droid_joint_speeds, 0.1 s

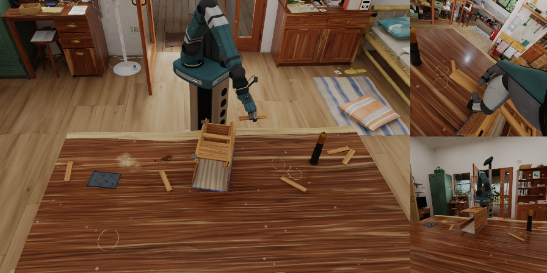R joints -69 26 106 10 20, 251 566 272, -17 13 -98, 60 80 0, 13, tips 18 26 107, 18 63 108, 7 45 63. Torso joints 666. Base. Camera 1318 1153 1282, -56 -46 -69, -65 76 1

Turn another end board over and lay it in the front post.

[0.36, -0.14, 0.23, -0.09, 0.16, 1.00, 0.000, 0.000, 0.000, 0.000, 0.000, 0.000, 0.000, 0.000, 0.000, 0.000, 0.000, 0.000, 0.00]
